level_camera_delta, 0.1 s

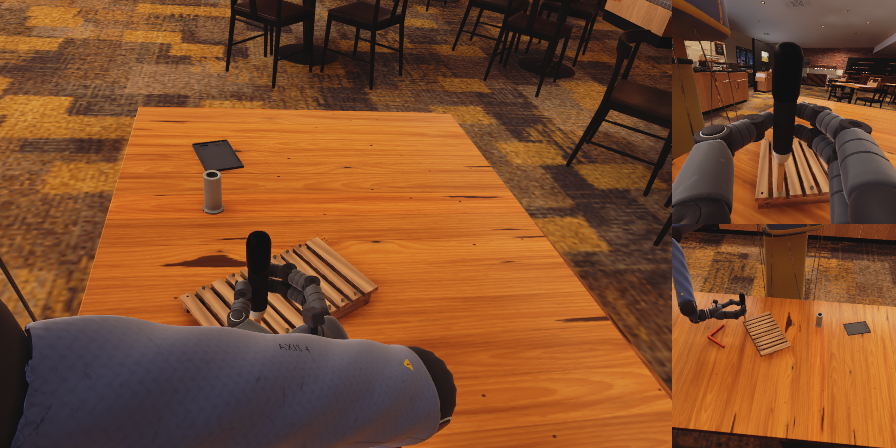R -56 531 568, -55 -1 83, 83 0 55, 23, tips 0 -23 176, 15 22 178, -15 22 178. Base. Camera 708, 6 58 81, 100 -10 0

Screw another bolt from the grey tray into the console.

R499504500500499500485t500522492i500483494m500483494 B500500500
